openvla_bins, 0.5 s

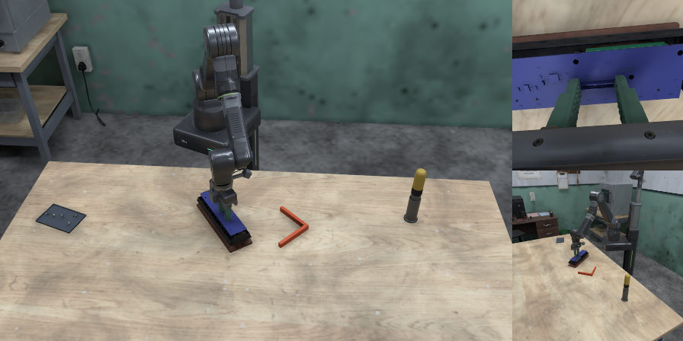R -105 144 1819, 2 77 64, 50 55 -67, 35. Base. Camera 1344, -2 -77 -64

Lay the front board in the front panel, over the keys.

128 130 130 128 128 128 58 128 128 128
